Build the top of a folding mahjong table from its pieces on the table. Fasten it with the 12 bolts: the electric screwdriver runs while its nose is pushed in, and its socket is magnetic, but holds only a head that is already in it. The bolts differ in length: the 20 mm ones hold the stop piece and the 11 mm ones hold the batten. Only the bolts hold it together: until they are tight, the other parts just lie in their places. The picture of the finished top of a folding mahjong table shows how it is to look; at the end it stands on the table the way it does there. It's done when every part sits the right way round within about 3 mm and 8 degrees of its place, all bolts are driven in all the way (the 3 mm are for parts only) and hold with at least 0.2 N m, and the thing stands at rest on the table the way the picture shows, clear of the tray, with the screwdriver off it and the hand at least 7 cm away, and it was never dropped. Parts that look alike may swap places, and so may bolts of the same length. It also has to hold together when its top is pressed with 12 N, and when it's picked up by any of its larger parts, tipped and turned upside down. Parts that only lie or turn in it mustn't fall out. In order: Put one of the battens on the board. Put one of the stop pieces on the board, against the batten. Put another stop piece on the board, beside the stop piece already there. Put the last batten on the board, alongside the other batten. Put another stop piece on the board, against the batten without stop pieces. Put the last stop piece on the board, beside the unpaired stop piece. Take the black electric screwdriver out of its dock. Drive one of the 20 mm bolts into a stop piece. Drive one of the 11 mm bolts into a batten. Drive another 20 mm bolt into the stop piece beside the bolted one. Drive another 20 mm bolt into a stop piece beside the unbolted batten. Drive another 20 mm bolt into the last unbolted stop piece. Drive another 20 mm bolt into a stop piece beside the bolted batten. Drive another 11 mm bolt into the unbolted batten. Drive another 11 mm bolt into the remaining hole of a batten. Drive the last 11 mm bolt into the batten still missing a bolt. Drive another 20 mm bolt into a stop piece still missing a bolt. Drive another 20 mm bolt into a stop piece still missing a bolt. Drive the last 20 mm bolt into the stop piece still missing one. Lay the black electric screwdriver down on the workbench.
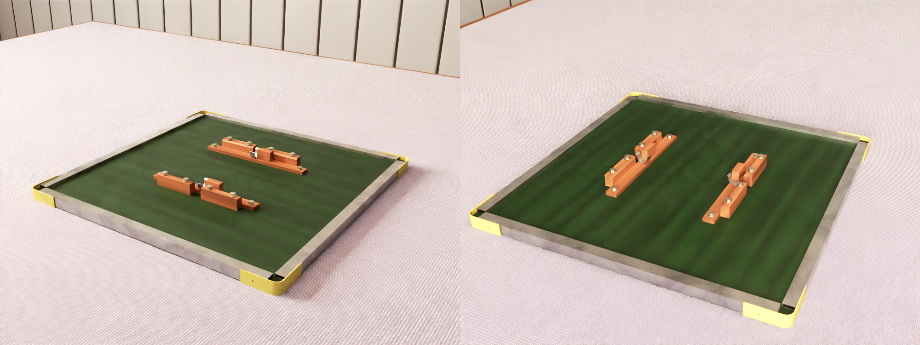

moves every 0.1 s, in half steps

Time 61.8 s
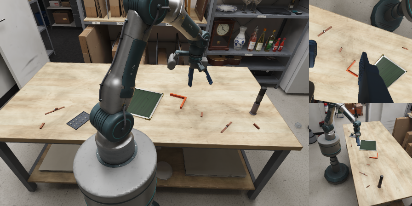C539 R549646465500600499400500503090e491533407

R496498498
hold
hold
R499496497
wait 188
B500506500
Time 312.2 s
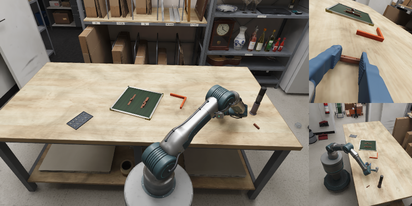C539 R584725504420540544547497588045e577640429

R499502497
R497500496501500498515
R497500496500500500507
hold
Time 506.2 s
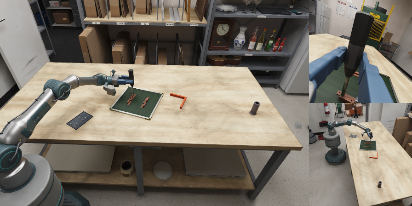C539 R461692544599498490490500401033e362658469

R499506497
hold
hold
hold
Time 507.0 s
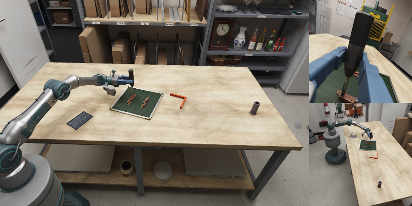C539 R461692544599498490490500401033e363658469

hold
hold
R499506497
R497510496
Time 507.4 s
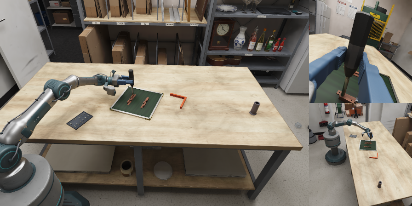C539 R461692544599498490490500401033e363658469

R497510496
hold
R499508497
hold
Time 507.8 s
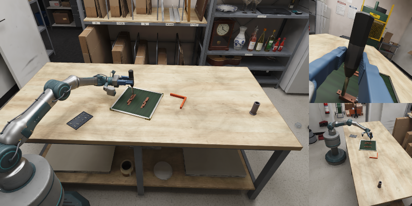C539 R461693544599498490490500401033e363659470

hold
R499508497
hold
hold
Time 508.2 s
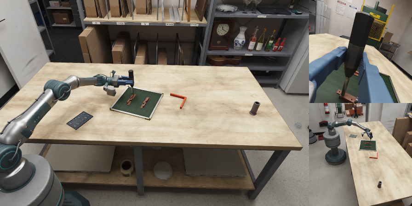C539 R461693544599498490490500401033e363659470

hold
hold
hold
hold
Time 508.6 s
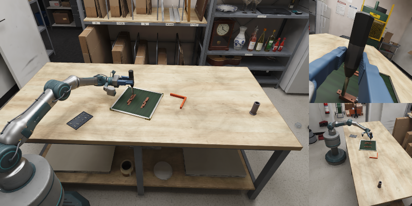C539 R461693544599498490490500401033e363659470

hold
R497508496
hold
hold
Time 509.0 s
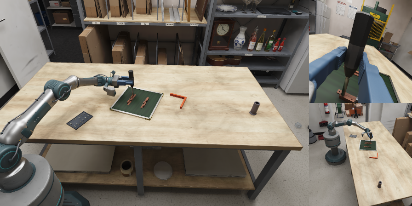C539 R461694544599497490490500401033e363659470

hold
hold
hold
hold
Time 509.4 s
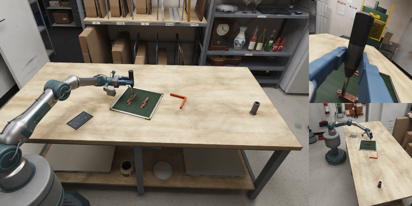C539 R461694544599497490490500401033e363659470

R499508497
hold
hold
R499506497
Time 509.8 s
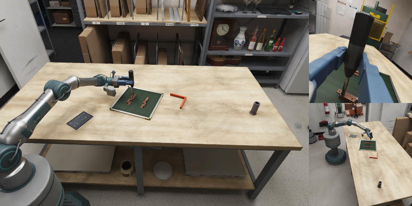C539 R461694544599498490490500401033e363659470

hold
hold
R499508497
hold
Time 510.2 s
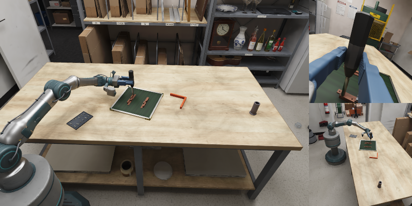C539 R461694544599498490490500400033e363659470

hold
R498508499
hold
hold
